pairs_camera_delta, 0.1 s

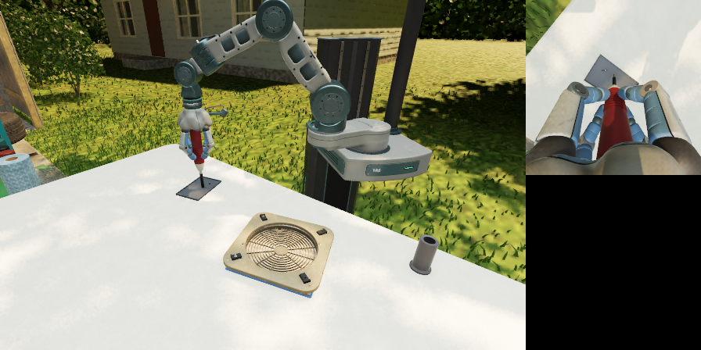R -219 -75 960, 0 88 48, -55 40 -73, 27, tips 0 -20 156, 24 0 156, 0 26 156, -23 0 157. Base. Camera 523, 0 -88 -47

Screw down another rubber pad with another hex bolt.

position x=-19 y=+4 z=-9 rotation rx=-0.2 ry=+8.2 rz=+4.8 grip=-15 thumb thumb_x=+1 thumb_y=+21 thumb_z=-11 index index_x=-39 index_y=+1 index_z=-27 middle middle_x=+3 middle_y=-39 middle_z=-27 ring ring_x=+37 ring_y=+1 ring_z=-24 | base forward=+0 left=+0 turn_left=+0.0
